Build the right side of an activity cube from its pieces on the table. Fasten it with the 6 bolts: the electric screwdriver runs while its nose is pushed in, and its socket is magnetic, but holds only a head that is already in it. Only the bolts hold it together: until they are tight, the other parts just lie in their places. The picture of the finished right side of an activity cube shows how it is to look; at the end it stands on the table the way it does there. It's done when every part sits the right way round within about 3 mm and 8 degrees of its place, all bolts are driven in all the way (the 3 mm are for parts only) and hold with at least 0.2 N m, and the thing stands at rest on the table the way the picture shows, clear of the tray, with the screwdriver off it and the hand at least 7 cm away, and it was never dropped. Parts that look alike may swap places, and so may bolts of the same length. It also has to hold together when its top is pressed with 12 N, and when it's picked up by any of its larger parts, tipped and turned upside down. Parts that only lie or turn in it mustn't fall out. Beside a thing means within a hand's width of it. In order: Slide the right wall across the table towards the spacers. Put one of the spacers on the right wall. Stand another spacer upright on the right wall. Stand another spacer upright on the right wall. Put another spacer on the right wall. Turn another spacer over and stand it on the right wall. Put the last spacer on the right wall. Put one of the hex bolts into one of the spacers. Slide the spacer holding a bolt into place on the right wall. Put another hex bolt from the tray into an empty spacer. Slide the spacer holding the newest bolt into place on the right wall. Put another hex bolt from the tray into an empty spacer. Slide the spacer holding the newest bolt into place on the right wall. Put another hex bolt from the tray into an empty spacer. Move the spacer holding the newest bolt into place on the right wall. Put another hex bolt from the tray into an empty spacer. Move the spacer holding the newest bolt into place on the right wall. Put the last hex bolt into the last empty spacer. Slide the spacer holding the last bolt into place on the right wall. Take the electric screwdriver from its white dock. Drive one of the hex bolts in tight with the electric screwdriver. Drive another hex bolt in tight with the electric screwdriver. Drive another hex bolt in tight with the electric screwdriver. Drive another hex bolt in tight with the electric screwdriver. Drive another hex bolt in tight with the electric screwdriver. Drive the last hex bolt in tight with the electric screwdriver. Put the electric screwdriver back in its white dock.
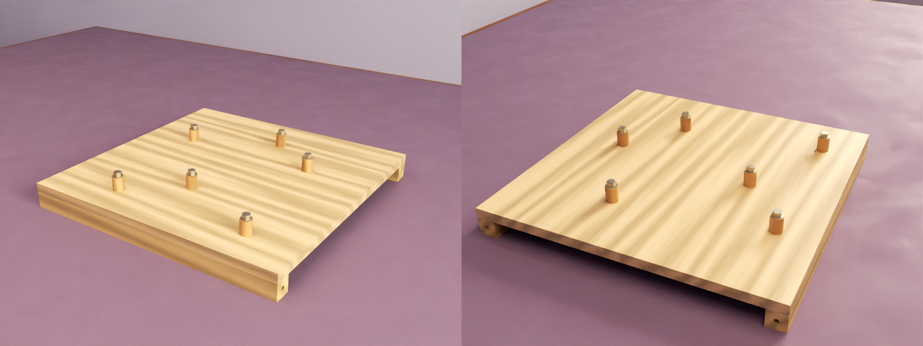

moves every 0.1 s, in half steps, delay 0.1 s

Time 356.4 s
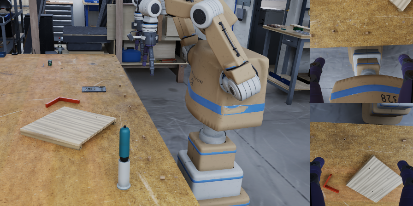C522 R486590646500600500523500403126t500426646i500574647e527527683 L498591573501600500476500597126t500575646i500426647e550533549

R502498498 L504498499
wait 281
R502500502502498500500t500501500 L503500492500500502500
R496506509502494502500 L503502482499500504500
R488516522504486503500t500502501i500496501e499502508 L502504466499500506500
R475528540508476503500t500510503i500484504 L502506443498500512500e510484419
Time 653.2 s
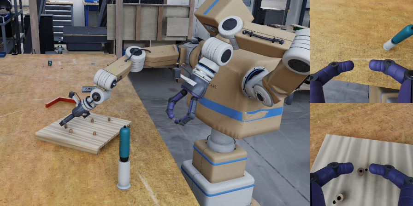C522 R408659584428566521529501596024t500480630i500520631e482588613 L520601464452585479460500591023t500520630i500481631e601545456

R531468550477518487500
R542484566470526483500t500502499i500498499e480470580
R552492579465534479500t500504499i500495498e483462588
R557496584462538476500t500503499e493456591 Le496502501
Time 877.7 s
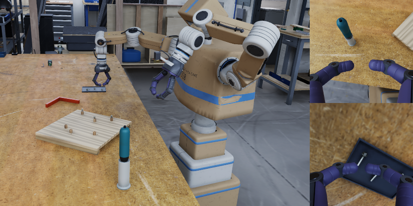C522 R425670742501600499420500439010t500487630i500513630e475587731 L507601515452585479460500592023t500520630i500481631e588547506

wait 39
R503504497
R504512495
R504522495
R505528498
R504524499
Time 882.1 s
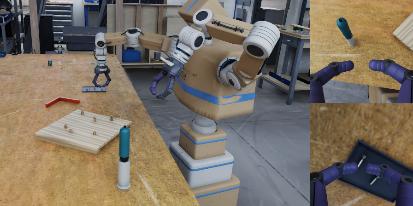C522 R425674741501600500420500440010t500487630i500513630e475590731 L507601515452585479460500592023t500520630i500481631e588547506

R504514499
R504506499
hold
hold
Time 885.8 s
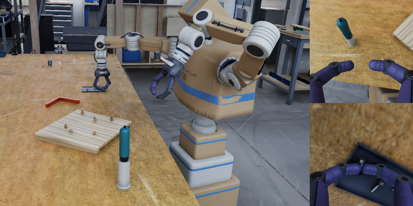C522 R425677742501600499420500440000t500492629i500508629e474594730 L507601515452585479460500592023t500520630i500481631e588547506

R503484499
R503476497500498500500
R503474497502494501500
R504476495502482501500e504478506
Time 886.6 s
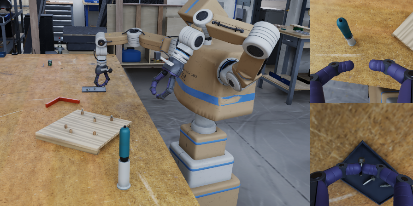C522 R425671740500600503445503416000t500492629i500507629e477587733 L507601515452585479460500592023t500520630i500481631e588548507

R506496489509432499500
R504496489510432497500
R504496489508430496500
R502496488508432494500i500493495
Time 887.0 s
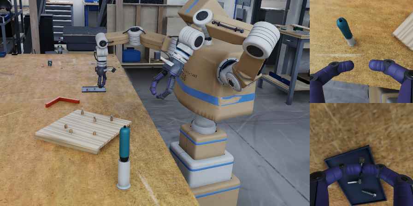C522 R425671738499600509492509401000t500492629i500507629e477586734 L507601515452585479460500592023t500520630i500481631e588548507

R504496489508432494500
R504496489511432493500t500503499
R504496489509432493500
R502496488509434493500
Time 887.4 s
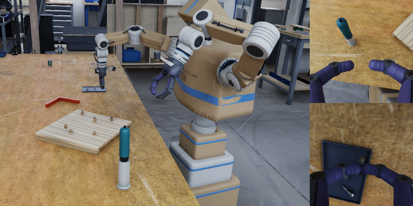C522 R425671736498599515540514410000t500492629i500507629e477585733 L507601515452585479460500592023t500520630i500481631e588548507

R504498489510432491500
R504496489510432489500i500492495
R504496489510434489500
R504496489511434487500
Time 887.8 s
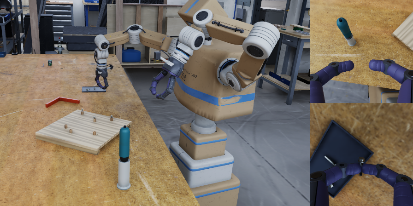C522 R426671734497598521579515441000t500492629i500507630e477583732 L507601515452585479460500592023t500520630i500481631e588548507

R503496491511434487500
R503496491512434485500e490486481
R503496491510436484500
R504498489510438484500
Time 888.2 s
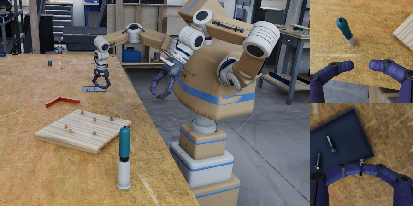C522 R426671732496596526599508485000t500492629i500507630e475581729 L507601515452585479460500592023t500520630i500481631e588547506

R503500491509444486500
R502504494508460490500
R503510497505474493500
R503512497
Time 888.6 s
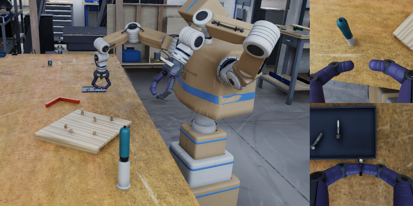C522 R426673731495595530599500517000t500492629i500507630e474581727 L507601515452585479460500592023t500520630i500481631e588547506

R503510499e495514496
hold
hold
hold
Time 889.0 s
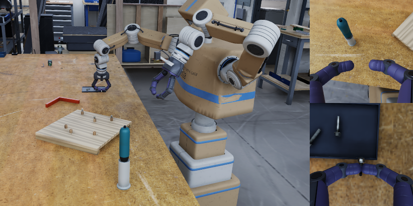C522 R426674731495595530598500518000t500492629i500507630e474582727 L507601515452585479460500592023t500520630i500481631e588546506

hold
hold
hold
hold
hold
hold
hold
Ri500492494
hold
Rt500503499
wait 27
Rt500502500
hold
hold
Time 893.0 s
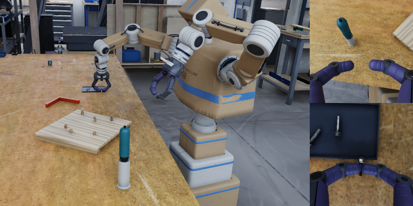C522 R426674731495595530598500518000t500491630i500506629e474582727 L507601515452585479460500592023t500520630i500481631e588546506

Rt500504498i500492495
R503498499500498500500t500505497i500496499
R503496499500500500500
Rt500505497
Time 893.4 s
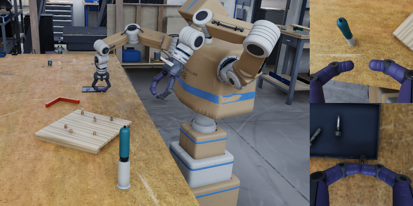C522 R426674731495595530598500518000t500492630i500505628e474582727 L507601515452585479460500592023t500520630i500481631e588546506

Ri500495498
Rt500505497
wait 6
R502498501
R502502501502500501500
R503504499
R503504499
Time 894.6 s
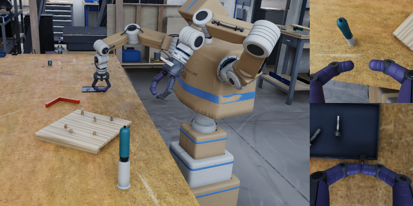C522 R426675731495595531598500518000t500493630i500505628e473583727 L507601515452585479460500592023t500520630i500481631e588546506

Rt500504497i500495498
Rt500501499i500499500
Rt500497500i500504502
Rt500496500i500506502
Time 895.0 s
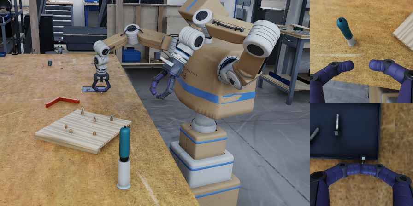C522 R426676731495595531598500518000t500492630i500506629e473583727 L507601515452585479460500592023t500520630i500481631e588546506

R503498499
Ri500504501
Rt500497500i500505501
hold
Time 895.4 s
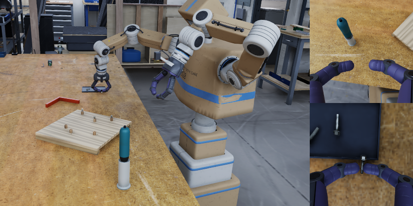C522 R426676731495595531598500518007t500488630i500511631e473583727 L507601515452585479460500592023t500520630i500481631e588546506

Ri500502500
hold
R504496501496500501500
R504496501490500499500
R502498501478498496500
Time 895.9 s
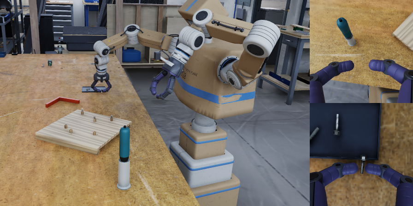C522 R426676731495596529598500518011t500486630i500513631e474583728 L507601515452585479460500592023t500520630i500481631e588546506

R502500501466500494500
R502500501458500493500
R502498501456500493500
R502498501462500493500
